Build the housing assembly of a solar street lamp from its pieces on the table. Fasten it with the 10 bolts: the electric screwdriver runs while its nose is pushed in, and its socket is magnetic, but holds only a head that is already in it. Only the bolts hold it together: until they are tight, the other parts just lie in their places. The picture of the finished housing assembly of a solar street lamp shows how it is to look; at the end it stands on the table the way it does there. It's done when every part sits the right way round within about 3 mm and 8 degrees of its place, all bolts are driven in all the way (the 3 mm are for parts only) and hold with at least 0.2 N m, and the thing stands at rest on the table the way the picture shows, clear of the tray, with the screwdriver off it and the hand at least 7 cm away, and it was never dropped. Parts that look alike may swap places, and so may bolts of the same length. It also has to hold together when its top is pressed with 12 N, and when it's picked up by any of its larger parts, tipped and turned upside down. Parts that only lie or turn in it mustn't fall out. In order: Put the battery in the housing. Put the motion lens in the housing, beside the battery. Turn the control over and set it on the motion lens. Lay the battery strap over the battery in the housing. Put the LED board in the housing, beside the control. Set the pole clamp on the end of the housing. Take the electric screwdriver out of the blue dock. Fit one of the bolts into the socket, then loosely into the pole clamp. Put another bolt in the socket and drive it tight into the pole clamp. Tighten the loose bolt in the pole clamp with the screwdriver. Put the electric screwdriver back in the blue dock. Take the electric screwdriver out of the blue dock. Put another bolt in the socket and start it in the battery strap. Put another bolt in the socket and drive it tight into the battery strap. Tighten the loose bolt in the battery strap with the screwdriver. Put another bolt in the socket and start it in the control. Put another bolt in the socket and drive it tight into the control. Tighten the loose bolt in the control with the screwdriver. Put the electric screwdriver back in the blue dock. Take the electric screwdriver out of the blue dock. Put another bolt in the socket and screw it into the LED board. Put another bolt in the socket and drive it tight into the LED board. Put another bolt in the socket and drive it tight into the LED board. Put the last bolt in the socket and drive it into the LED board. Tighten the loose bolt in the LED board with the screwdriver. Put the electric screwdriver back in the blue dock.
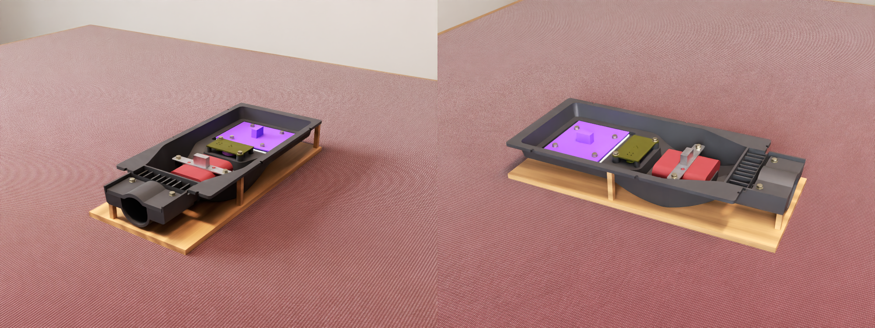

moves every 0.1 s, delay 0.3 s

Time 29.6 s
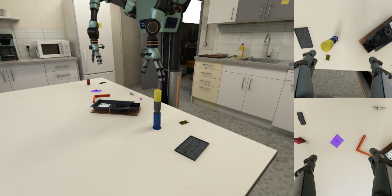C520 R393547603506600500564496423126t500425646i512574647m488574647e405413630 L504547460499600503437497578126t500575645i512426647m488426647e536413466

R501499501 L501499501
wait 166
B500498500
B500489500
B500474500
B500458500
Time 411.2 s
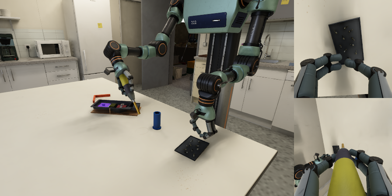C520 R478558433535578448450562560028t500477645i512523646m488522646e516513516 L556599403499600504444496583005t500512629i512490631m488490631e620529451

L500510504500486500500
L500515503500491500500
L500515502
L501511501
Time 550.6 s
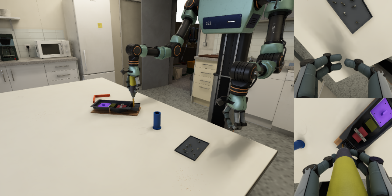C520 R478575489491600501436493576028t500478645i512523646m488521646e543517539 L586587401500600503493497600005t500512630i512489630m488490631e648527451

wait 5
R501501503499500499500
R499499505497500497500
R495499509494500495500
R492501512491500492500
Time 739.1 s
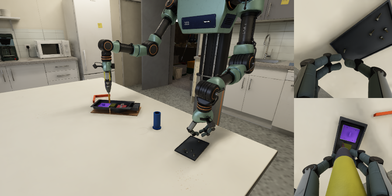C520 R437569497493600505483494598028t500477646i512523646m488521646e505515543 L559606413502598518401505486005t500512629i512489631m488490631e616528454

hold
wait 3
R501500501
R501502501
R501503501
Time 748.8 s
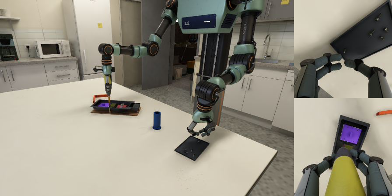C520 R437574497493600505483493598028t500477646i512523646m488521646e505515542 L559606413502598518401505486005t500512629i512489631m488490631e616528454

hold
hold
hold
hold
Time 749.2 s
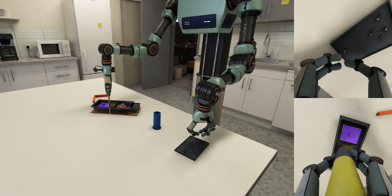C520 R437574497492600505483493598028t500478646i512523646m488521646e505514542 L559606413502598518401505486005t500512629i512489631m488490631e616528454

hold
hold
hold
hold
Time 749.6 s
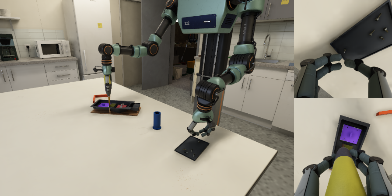C520 R437574497493600505483493598028t500477646i512523646m488521646e505514542 L559606413502598518401505486005t500512629i512489631m488490631e616528454

hold
hold
R501502501
hold
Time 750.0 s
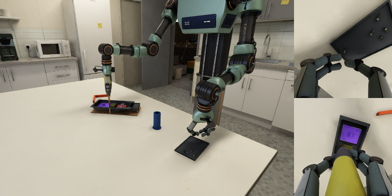C520 R437574497493600505483493598028t500478646i512523646m488521646e505514542 L559606413502598518401505486005t500512629i512489631m488490631e616528454

hold
hold
hold
hold
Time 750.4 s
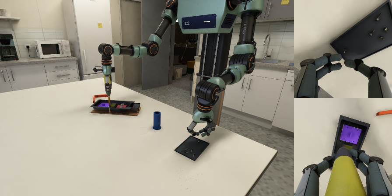C520 R437575497493600505483493598028t500478646i512523646m488521646e505514542 L559606413502598518401505486005t500512629i512489631m488490631e616528454

R501502501
hold
hold
hold
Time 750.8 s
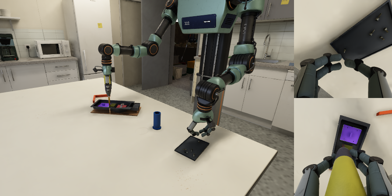C520 R437575497493600505483493598028t500478646i512523646m488521646e505514542 L559606413502598518401505486005t500512629i512489631m488490631e616528454

hold
hold
hold
hold
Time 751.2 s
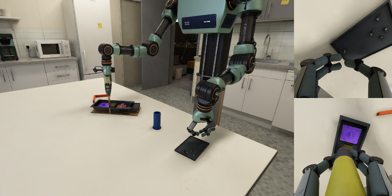C520 R437575497493600505483493598028t500478646i512523646m488521646e505514542 L559606413502598518401505486005t500512629i512489631m488490631e616528454

hold
hold
hold
hold
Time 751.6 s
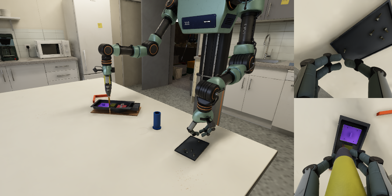C520 R437575497493600505483493598028t500478646i512523646m488521646e505514542 L559606413502598518401505486005t500512629i512489631m488490631e616528454

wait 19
Ri500479492
hold
hold
hold
hold
hold
hold
hold
hold
hold
hold
hold
hold
hold
hold
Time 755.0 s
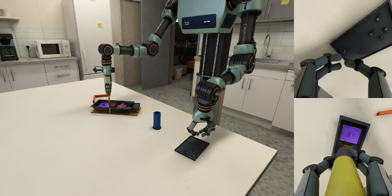C520 R437575497493600505483493598028t500477646i512523646m488521646e505514542 L559606413502598518401505486005t500512629i512489631m488490631e616528454

R501501502
R501501504498500499500 L500506501500498500500
R500500508494500499500 L500514501500496500500
R498501514490500498500 L500517501500495500500
R497502519486500498500m500485495 L500514501500496500500
R497502522483500497500 L500511501500497500500
R497503523481500497500 L500508502
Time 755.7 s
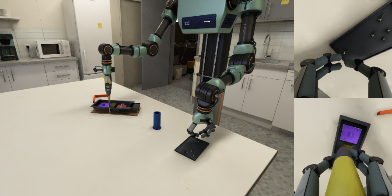C520 R437574498493600502483497598028t500477646i512523646m488521646e505515545 L559609413502598519402505483005t500512629i512489631m488490631e616528454

R498505522482500497500 L500505501
R498506520483500497500 Lt500497500i500503500m500503500
R499504515487500497500 Lt500495500i500505500m500505500
R499501510491501498500 Lt500495500m500505500
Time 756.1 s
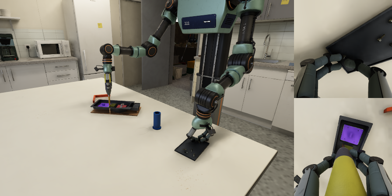C520 R435575503496598483483516597028t500477646i512523646m488521646e504517561 L558614413501598519402505479005t500512629i512489631m488490631e614527453

R500496504495501499500 Lt500496500i500504500m500504500
R501491502498500500500 Lt500497498i500502499m500503498
R501490500 L502498500t500495496i500504498m500504497
L502496500t500497498i500502499m500503498
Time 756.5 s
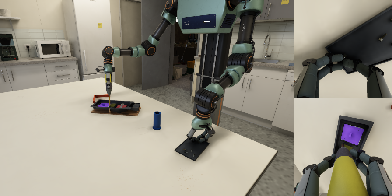C520 R435576510500593463484537592028t500478645i512524646m488521646e503516574 L558614413501598519402505479000t500508629i512493630m488493631e614527453

L502492500t500499500i500501500m500501500
L502489501t500499500m500501500
L502488501
L502488500
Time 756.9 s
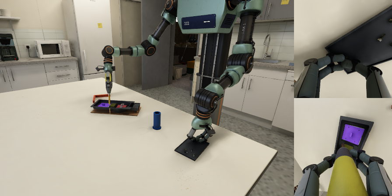C520 R434574510500592460484540591028t500478645i512524646m488521646e503516576 L558614413501598519402505479000t500505628i512495629m488496629e614527453

L501491500
hold
hold
hold
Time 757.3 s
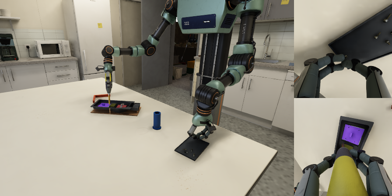C520 R434574510500592460484539591028t500478645i512524646m488521646e503515576 L559610413501598519402505479000t500505628i512495630m488496630e616528454

Rm500484494
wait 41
R502497500 L501496500500500501500
R502493498503500501500 L500486500500501501500
R503489495505500501500 L497478501500503503500
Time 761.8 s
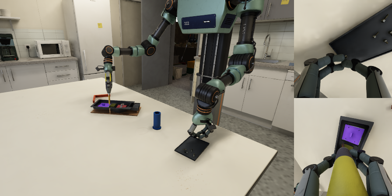C520 R434574510500592460484539591028t500478645i512524646m488521646e503515576 L558609413501598519402505479000t500505628i512495630m488496630e616528454

R504486491506500501500 L490483503502509506500
R506486489507499501500 L484494505503514509500
R506485485507498501500 L480500506503516511500
R508485482506497501500 L479501506503516512500
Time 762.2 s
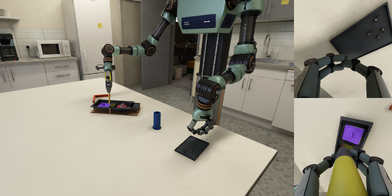C520 R435572509499593464484535592028t500478645i512524646m488521646e503516574 L557603413499598519402502482000t500505628i512495630m488496630e617528454

R512488479503496499500 L478500506502516512500
R516492478500495498500 L479499507501515512500
R517494476497493497500 L478498508501515513500
R517494475496493497500 L478498507500515513500
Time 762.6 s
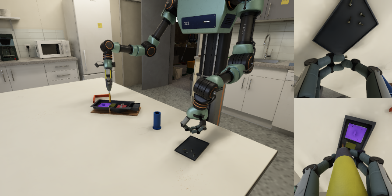C520 R437568503499596473481527594028t500478645i512524646m488521646e503517566 L548603416489596525401487504000t500505628i512495630m488496630e615528454

R517494474495493497500 L478497507499515513500
R518495473495493497500 L478497507499515514500
R518495473494493497500 L477497507499515514500
R518495474494493498500 L478497505498515514500
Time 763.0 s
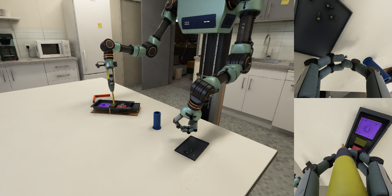C520 R444566492506595469474531591028t500478645i512524646m488521646e504517559 L538602420478593529408470524000t500505628i512495630m488496630e612527454

R518494474494493498500 L477496505497515514500
R517494474495493498500 L477495505497514514500
R518494474495493497500 L477494506496513514500
R519494474494493497500 L477493505496513515500
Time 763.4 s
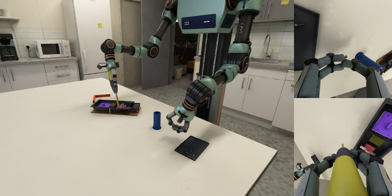C520 R451565480513592462466540585028t500478645i512524646m488521646e506518552 L528601423466588533423454544000t500505628i512495630m488496630e609527454

R520495474494493498500 L476492505495513515500
R519494475494494498500 L477492504494512514500
R519494474494494498500 L477492505493512515500
R519495475494494498500 L477491504493512515500
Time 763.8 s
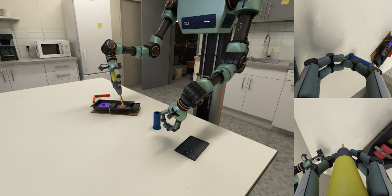C520 R459563469521588457459548578028t500478645i512524646m488521646e508517545 L518598425455582536444443559000t500505628i512495630m488496630e605526453

R519495474493494498500 L478490503493512515500
R518495475494494498500 L479490503492511515500
R516495477494494499500 L479490502491510515500
R516497480495495499500 L479489503491510515500
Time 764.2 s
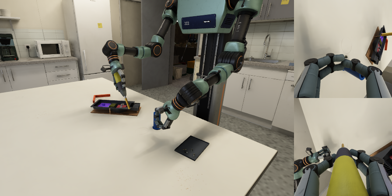C520 R465562459526584453455554571028t500478645i512524646m488521646e510516538 L509595427446576537464440571000t500505628i512495630m488496630e601525453

R512500485497497499500 L480489503490509515500
R509502489498498499500 L481490504491508513500
R507503493 L482496504493506510500
R506503495 L483501505495503506500
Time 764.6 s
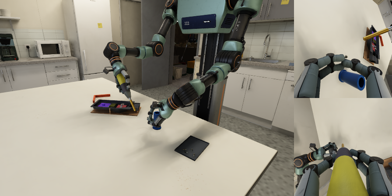C520 R473561448533579448451561562028t500478645i512524646m488521646e512515532 L499590428436566538491444583000t500505628i512495630m488496630e598524453

R505503496499500500500 L487506506
R504502498 L491505505499500501500
R503501500 L497503503
hold
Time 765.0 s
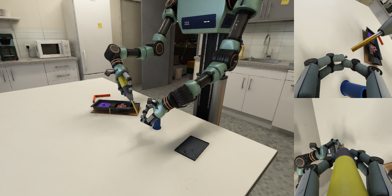C520 R475563444534578448450562561028t500478645i512524646m488521646e513514530 L491589430430562536503452588000t500505628i512495630m488496630e594523453

R501498501
L502498501
hold
hold
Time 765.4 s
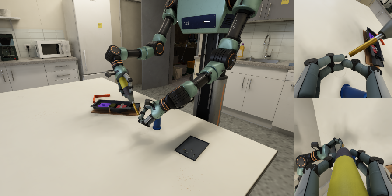C520 R476564444534578447450563560028t500478645i512524646m488521646e514514529 L489591430430561536503452588000t500505628i512495630m488496630e591522452

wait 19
R501498501
R502500500
R503501499
R503501499
R503500499
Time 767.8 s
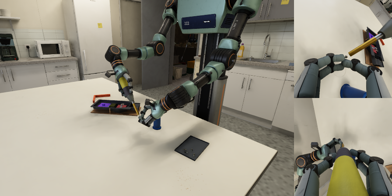C520 R476564444534578447450563560028t500478645i512524646m488521646e514514529 L489591430430561536503452588000t500505628i512495630m488496630e591522453

R502500500
R502500500 Li500502499
R502500501
R501500501500499501500
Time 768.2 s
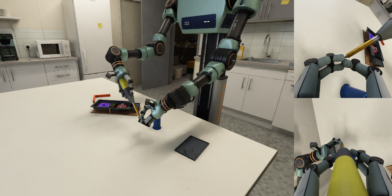C520 R477565443534578447450563560028t500478645i512524646m488521646e514514529 L489591430430561536503452588000t500505628i512495630m488496630e591522453

R501499501499497502500
R501498500498496503500 Li500502499
R501497500497494504500
R502497500496493505500
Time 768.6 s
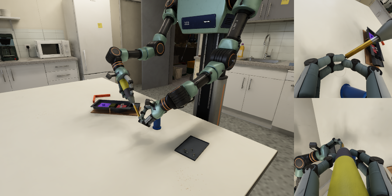C520 R477566443534578447450562560028t500478645i512524646m488521646e514514529 L489591430430561536503452588000t500505628i512495630m488496630e591522453

R502497501495492506500
R503498502495491507500
R502499502494489508500
R501499502493488509500
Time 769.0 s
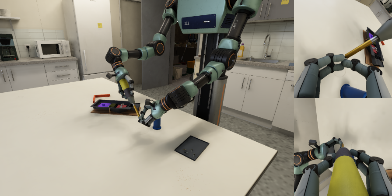C520 R477566443534578447443562554028t500478645i512524646m488521646e514514528 L489591430430561536503452588000t500505628i512495630m488496630e591522453

R500499502492487509500
R500499501492486510500
R500498501492486510500
R501498501493488509500 Lm500502499
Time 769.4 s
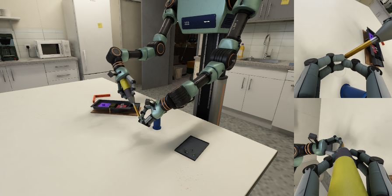C520 R478566443534577445429559538028t500478645i512524646m488521646e515514529 L489591430430561536503452588000t500505628i512495630m488496630e591522453

R501498501497494504500
R501498500501502499500
R501498500505510493500
R501498501509516489500
